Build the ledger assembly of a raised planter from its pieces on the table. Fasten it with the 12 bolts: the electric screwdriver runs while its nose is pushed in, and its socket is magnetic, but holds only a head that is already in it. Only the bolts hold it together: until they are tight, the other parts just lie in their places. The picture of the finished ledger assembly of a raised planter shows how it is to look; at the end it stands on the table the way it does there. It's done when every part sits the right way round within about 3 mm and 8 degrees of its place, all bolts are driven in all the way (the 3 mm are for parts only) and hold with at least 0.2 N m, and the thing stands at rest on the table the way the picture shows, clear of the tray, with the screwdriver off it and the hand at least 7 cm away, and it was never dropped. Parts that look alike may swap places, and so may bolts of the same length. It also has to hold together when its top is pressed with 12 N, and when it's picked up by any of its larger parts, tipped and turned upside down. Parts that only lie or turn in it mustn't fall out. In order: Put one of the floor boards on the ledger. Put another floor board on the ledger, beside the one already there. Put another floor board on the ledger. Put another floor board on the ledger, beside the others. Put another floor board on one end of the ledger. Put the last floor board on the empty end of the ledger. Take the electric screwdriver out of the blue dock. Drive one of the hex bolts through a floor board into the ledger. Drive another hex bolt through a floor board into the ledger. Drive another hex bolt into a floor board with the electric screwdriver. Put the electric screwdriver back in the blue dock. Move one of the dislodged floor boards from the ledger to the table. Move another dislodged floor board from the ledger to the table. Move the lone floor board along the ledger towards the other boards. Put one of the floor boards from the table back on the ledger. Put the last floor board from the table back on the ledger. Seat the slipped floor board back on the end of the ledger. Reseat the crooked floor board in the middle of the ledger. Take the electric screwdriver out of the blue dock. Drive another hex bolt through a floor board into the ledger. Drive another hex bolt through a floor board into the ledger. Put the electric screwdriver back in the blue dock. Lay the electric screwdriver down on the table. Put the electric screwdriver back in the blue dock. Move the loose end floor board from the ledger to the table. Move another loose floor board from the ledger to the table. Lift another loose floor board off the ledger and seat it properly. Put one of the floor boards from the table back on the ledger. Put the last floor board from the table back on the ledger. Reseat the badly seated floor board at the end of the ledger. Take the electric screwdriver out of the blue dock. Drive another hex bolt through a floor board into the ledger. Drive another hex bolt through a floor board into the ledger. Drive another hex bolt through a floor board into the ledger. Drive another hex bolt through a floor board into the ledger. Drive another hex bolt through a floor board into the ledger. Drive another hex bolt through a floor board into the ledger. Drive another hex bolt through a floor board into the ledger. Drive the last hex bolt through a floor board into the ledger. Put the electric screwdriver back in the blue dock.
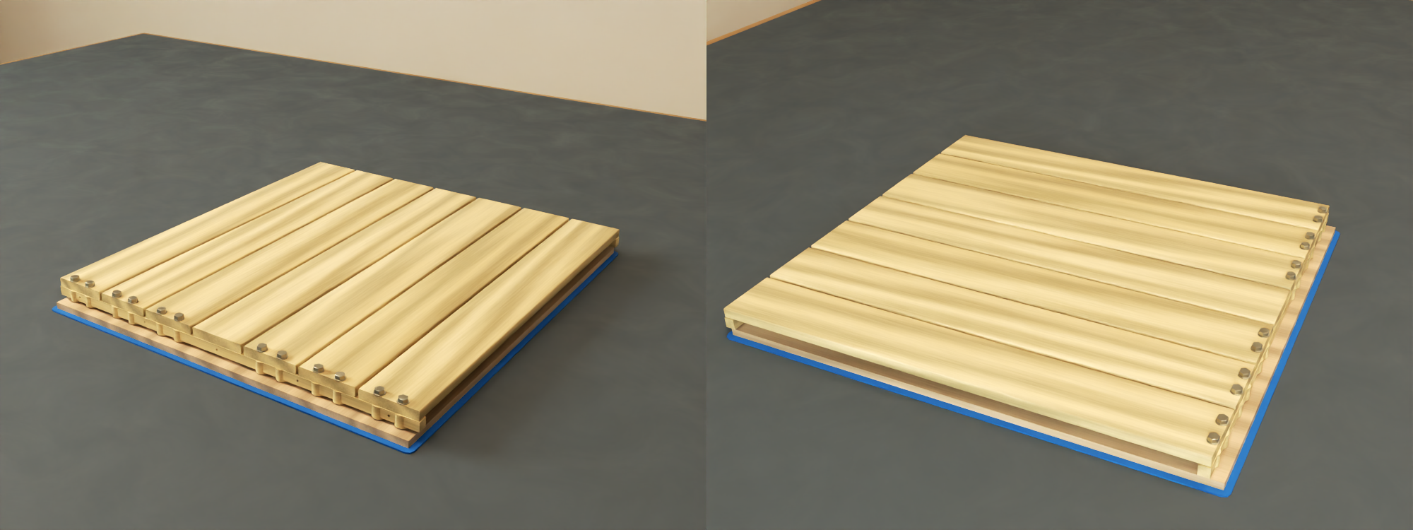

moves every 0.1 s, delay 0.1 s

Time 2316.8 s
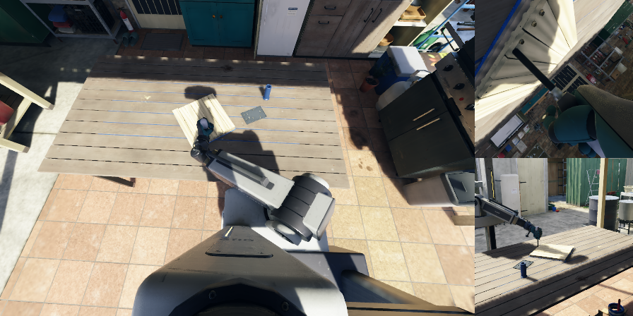C569 R467689377564506577424520562000t535565601i518532575m505529574r492526568l481527569e474665309

R500500502500498500500l502500483
R500501502500497500500
R500501501500497500500
R500501501500498500500
R501501501500498500500
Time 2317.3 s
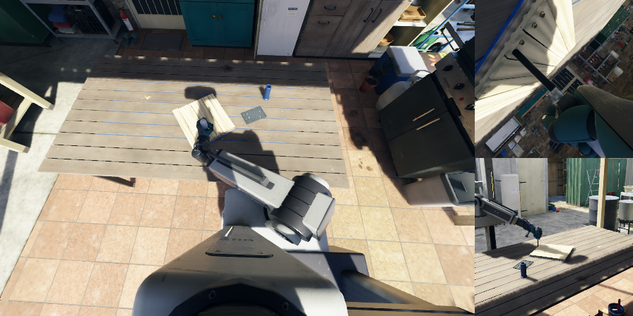C568 R464687380560506580421520558000t535565601i518532575m505529574r492526568l480527569e473662312

R501501502500498500500
R501500502500498500500
R500500502500497500500
R500500502501497500500t499502500
R500500502501498500500
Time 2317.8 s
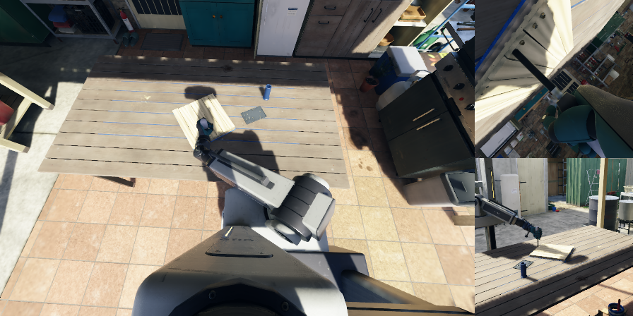C568 R463687380556507582418520554000t535565602i518532575m505529574r492526568l480527569e475662312

R500500502500498500500
R500500502500497500500t499502499
R500500501
R500500501500498500500t499502498
hold
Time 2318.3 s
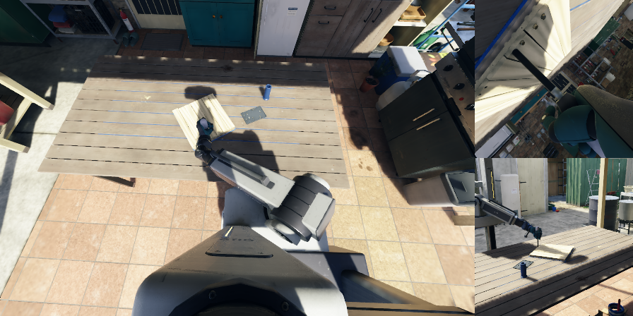C568 R463687380553507584416520551000t535565602i518532575m505529574r492526568l480527569e476662312

R502500501501500500500
R502500500501502500500t499502499
R502500500500503500500
hold
R501500501500501500500l502500483
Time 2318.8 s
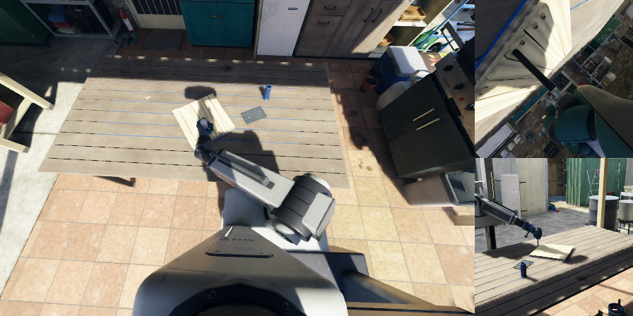C568 R463687380555507583418520553000t535565602i518532575m505529574r492526568l480527569e476662312

R501500501500501500500
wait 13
Rr500502486
hold
hold
Rl503500482
hold
